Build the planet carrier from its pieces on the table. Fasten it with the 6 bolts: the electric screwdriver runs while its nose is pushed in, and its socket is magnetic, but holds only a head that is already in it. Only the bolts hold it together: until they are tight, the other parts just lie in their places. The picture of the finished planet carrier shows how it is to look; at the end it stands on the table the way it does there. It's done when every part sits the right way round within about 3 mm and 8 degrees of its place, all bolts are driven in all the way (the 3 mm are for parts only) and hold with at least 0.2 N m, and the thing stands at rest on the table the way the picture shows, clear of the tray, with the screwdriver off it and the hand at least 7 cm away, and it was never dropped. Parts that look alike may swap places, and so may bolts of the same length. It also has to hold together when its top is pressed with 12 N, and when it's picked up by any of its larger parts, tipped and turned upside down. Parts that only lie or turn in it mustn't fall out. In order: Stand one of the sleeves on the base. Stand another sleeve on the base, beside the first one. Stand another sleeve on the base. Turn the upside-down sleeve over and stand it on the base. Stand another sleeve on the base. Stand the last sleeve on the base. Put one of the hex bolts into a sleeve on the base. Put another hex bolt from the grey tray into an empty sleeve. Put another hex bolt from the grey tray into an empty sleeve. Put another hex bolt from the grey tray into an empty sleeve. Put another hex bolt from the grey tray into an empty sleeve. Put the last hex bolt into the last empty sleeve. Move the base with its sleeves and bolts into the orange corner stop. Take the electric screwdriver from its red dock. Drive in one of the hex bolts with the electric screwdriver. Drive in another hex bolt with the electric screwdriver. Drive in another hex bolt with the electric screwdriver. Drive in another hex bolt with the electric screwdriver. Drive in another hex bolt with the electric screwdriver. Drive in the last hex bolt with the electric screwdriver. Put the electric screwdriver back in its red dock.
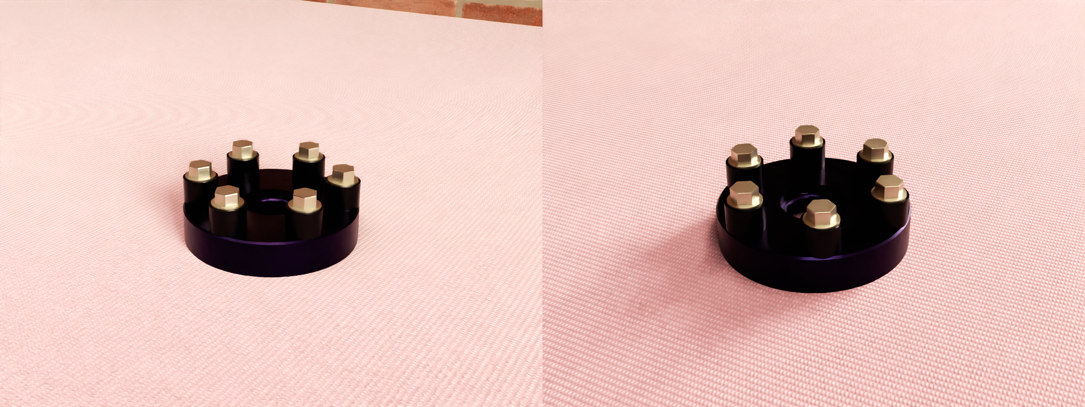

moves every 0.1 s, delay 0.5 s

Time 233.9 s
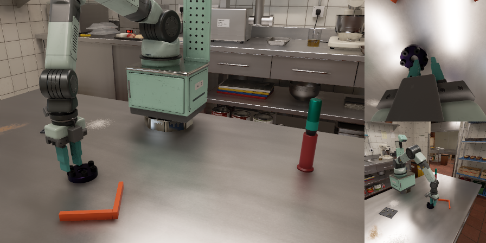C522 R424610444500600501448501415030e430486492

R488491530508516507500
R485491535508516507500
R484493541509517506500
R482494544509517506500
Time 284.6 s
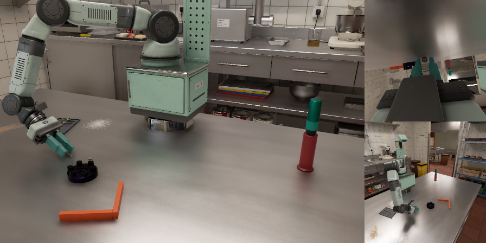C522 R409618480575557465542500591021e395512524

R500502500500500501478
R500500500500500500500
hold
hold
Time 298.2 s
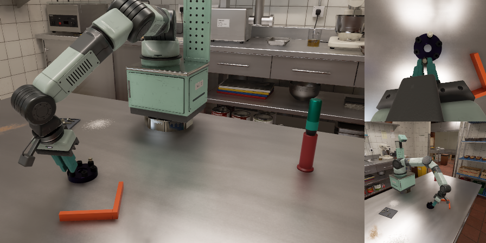C522 R424611442510591540598498481013e466514468

R500503500
R500502500
R500501500500500500517
R500501500
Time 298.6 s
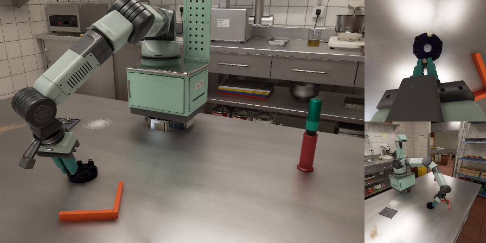C522 R424612442510591540598498481013e466515468

hold
hold
hold
hold
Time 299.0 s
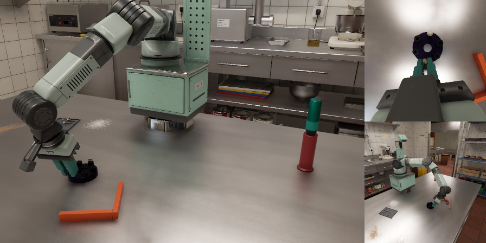C522 R424614442510591540598498481013e466516468

hold
R500497500
R500495499
R500494499
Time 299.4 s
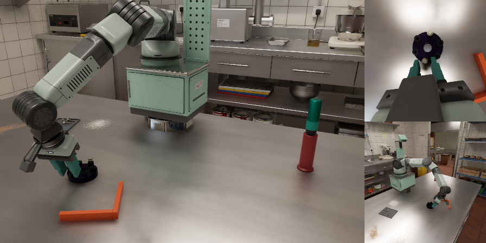C522 R424614442510591540598498481030e466517468

R500494499
R499494499
R499495499
R499495499
R500494499
R500494499
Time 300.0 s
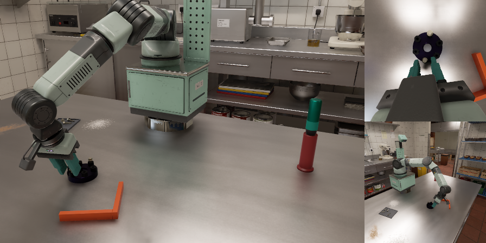C522 R424612442510591540598498481030e466516468

hold
hold
hold
hold
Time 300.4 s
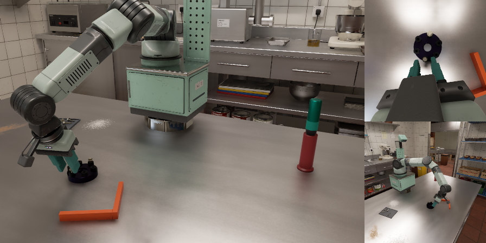C522 R423610442510591540598498481030e466514468

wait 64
R500499500499499500500
R499494500497497501500
R498490502493493501500
R495488505490489501500
R491488509488487502492
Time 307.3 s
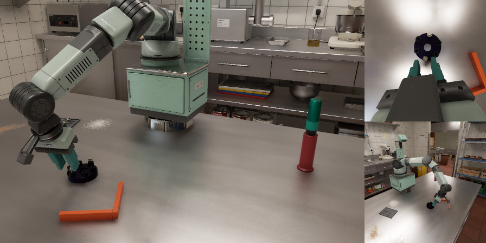C522 R423609441510591540598498481030e466513468

R485489513487486501500
R481490516486486500500
R477492520486486499500
R474492524487486499500
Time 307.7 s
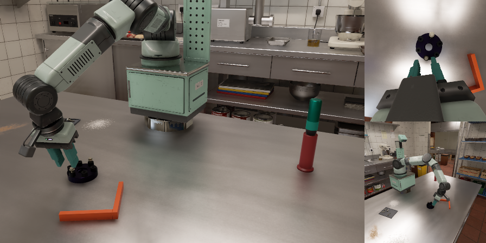C522 R423606442507594534599497488030e468508469

R471494528487486498500
R471495530487486497500
R469496535487486497500
R469497538487486496500
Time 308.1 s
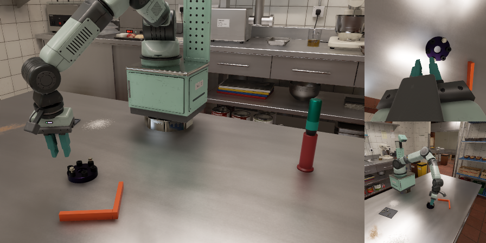C522 R416602448501599516600498508022e468493473

R470498540488486495500
R471498543488485494500
R474500545488485494500
R475501548488486493500
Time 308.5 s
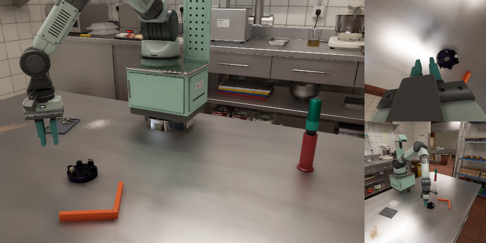C522 R404599460502600497596498529022e452480484

R479502548489486493500
R480503550489486492500
R483505549490486492500
R484506550491486491500
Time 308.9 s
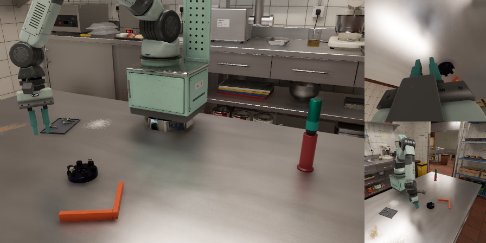C522 R392599477512597481587499548022e429473503

R487507549491486491500
R489508551491486490500
R492510546492485489500
R493511543493485489500
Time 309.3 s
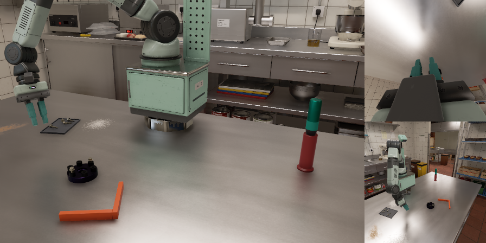C522 R383600497527591469576500565022e411476523

R495512539493486489500
R495513535493486488500
R496514526494486488500
R497515520495486488500
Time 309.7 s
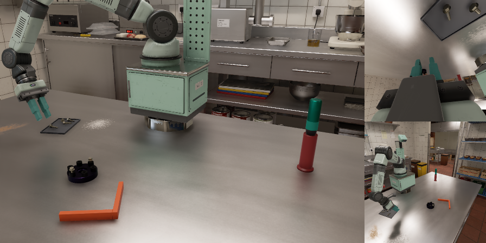C522 R377602518546582465561500579022e399486539

R498515512496487489500
R499513507497489491500
R500508502
R500502500500498499500
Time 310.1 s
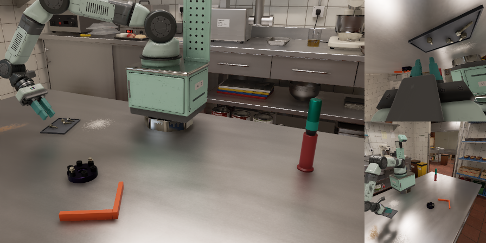C522 R375607533565569469543500590022e391503549

hold
hold
hold
hold
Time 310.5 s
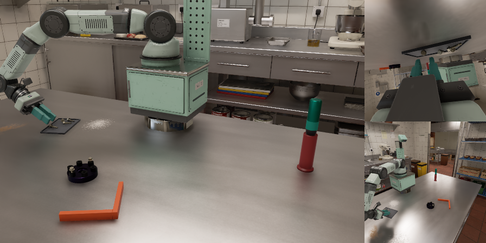C522 R374613538579557478527500596022e387523551

hold
hold
hold
hold
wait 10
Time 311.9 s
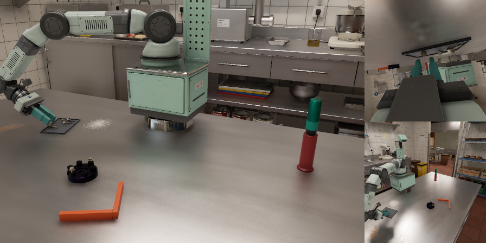C522 R374613538579557479526500597022e387524551

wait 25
R500502500500498500500
R501505500500496500500
R501506500
R501506501
R500505500
R500505500
R500504500
R500504500
hold
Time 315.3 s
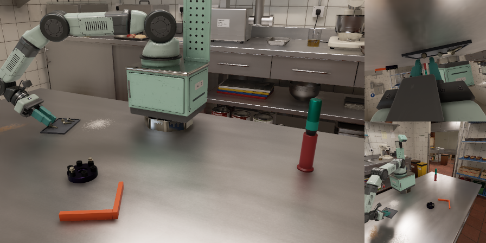C522 R374615538580557481522500597022e388526550

R500502500
R500502500
R500502500
hold
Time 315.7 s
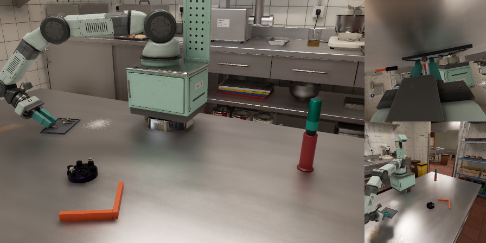C522 R374617538580557481523500597022e388528550

R500502500
R500502500500499500478
R500500500500500500500
hold
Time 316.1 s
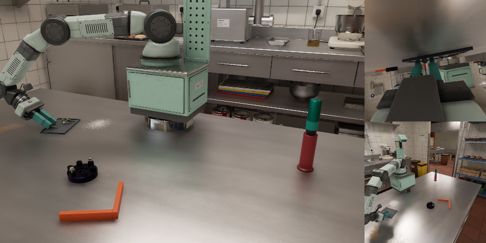C522 R374618538580557481523500597022e388529550

hold
hold
hold
hold
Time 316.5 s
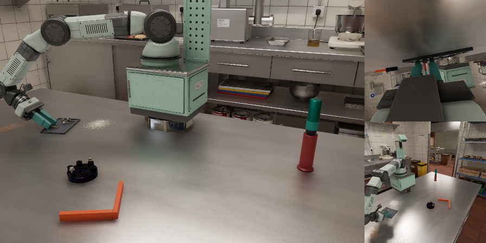C522 R374618538580557482522500598022e388530550

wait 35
R500499500
R501493500500501502500
R501485499501502504500
R504480494503503509500
R508478487504505514500
R514477478505506517500
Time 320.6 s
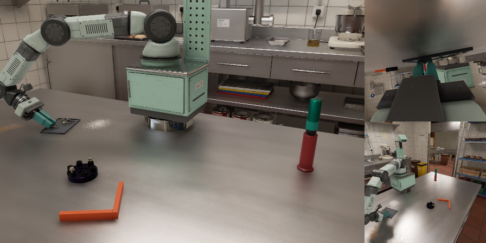C522 R374618538580557481523500597013e388530550

R519478470505506517500
R523482464505506516500
R525484459505506516500
R526487457506505514500
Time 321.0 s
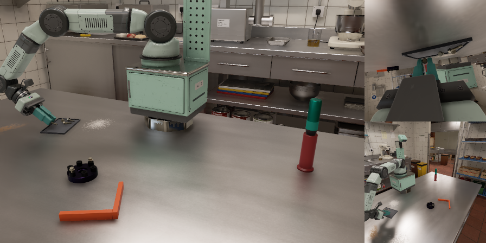C522 R375613537576562480525500597013e388518549

R527489457505505513500
R527491456505505512500
R527492455505505512500
R526493455505504512500
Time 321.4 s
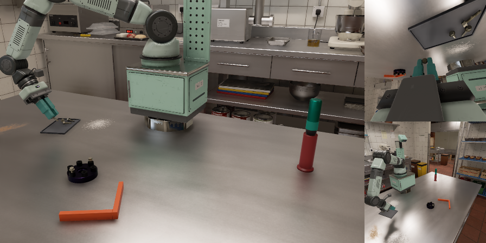C522 R383604526556580479534500594013e396490540

R526495455505504512500
R526496455506505511500
R527497455506505511500
R527498456506505511500
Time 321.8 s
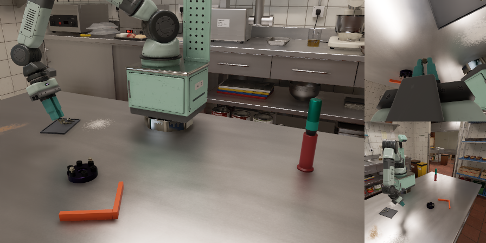C522 R394599508538591483541501591013e410474528

R526499456506504511500
R526500457506504512500
R527502455507505512500
R527505456508505512500
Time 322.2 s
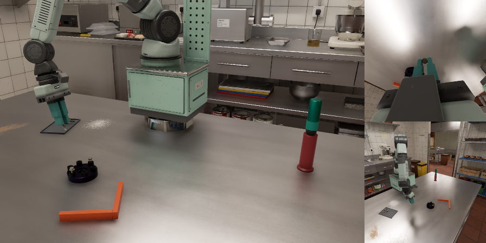C522 R405597489521597488547501588013e425467513

R526506455509506513500
R524508460509506514500
R523511463510506515500
R518513471510506515500
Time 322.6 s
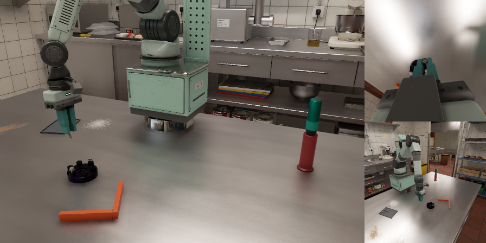C522 R416597470504600496552501585013e447467496

R514514479510506514500
R507514488508505509500
R503514495505503505500
R501509499502501502500
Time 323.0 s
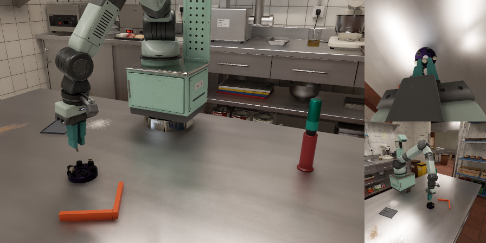C522 R427599452486599510559501581013e476479480

hold
R500501500
hold
hold
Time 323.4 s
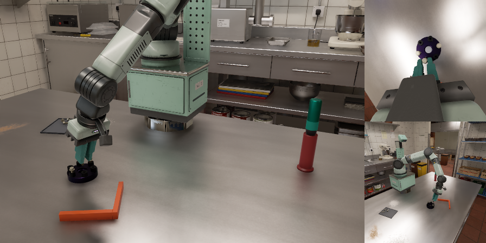C522 R433605443469592525566501576013e495498472

hold
hold
hold
hold
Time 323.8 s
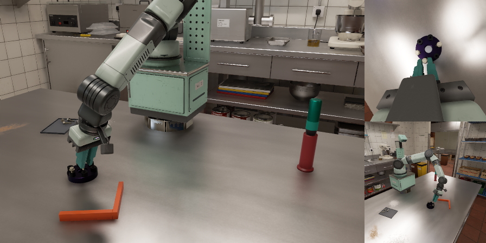C522 R433607443468591527566501575013e496502472

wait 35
R500502500
R500503500
R501504500
R501503500
R500503500
hold
R500502500
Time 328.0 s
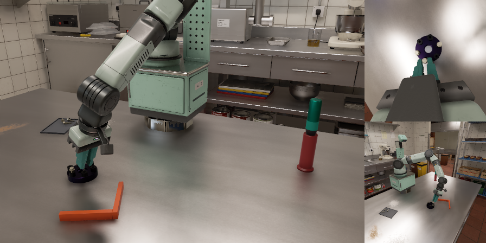C522 R433608443468591527566501575013e496502472

hold
R500501500
R500501500
R500502500
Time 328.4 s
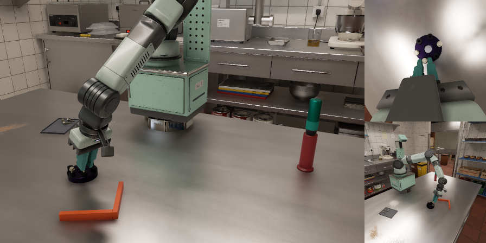C522 R433609443468591527566501575013e496503471

R500502500
R500502500
R500502500
R500503500
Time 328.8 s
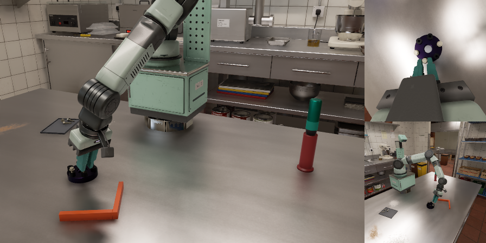C522 R433609443468591527566501575013e496503471

R501504500
R501504500
R500504500
R500504500
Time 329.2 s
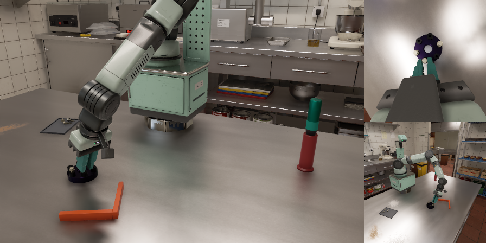C522 R433610443468591527566501575013e495504471

R500505500
R500504500
R500503500
R500502500
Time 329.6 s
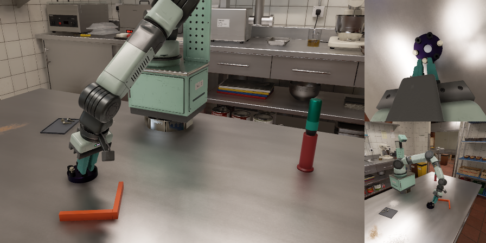C522 R433612443468591527566501575013e495505471

R500501500500500500517
hold
hold
hold
